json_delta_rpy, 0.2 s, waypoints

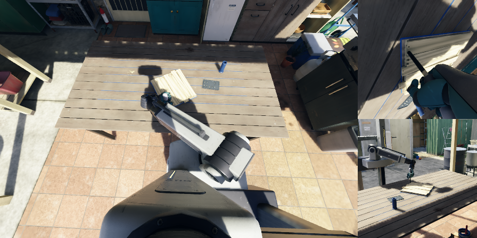R 453 219 113, 10 -96 -27, 72 26 -64, 0, tips 36 66 101, 19 32 74, 5 29 74, -8 26 69, -19 28 64. Base. Camera 9 175 884, 36 1 -93, 3 -100 0

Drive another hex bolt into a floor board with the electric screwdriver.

{"arm": {"position": {"x": -0.8, "y": 0.7, "z": 0.8}, "rotation": {"roll": 0.3, "pitch": 0.7, "yaw": -0.3}, "thumb": {"thumb_x": -2.1, "thumb_y": 3.4, "thumb_z": -1.5}, "index": {"index_x": 0.0, "index_y": -1.6, "index_z": -3.1}, "middle": {"middle_x": 0.0, "middle_y": 0.0, "middle_z": -0.1}, "ring": {"ring_x": -0.2, "ring_y": -0.1, "ring_z": -0.4}, "little": {"little_x": 0.8, "little_y": 0.4, "little_z": 0.1}}}
